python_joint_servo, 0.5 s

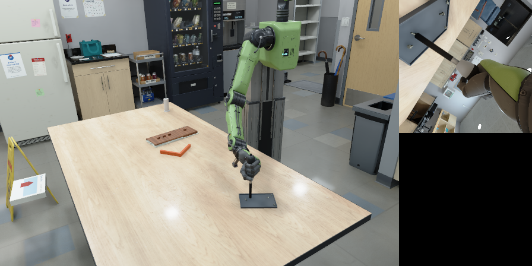R joints 14 28 49 22 -63, 616 -492 146, 69 -72 -5, 72 70 -2, 0, tips 35 64 102, 20 38 67, 5 37 67, -10 35 60. Torso joints 805. Base. Camera 1537 -963 778, -88 28 -40, 32 95 -4
arm.servo_j([0.249, 0.484, 0.855, 0.378, -1.094])
arm.gripper.move(0.000)
arm.move_thumb(0.035, 0.064, 0.102)
arm.move_index(0.020, 0.038, 0.067)
arm.move_middle(0.005, 0.037, 0.067)
arm.move_ring(-0.010, 0.035, 0.060)
torso.move(0.805)
base.move(0.000, 0.000, 0.000)

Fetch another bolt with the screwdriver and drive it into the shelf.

arm.servo_j([0.218, 0.525, 0.853, 0.407, -1.054])
arm.move_thumb(0.035, 0.065, 0.101)
arm.move_index(0.020, 0.045, 0.059)
arm.move_middle(0.005, 0.047, 0.060)
arm.move_ring(-0.010, 0.044, 0.052)
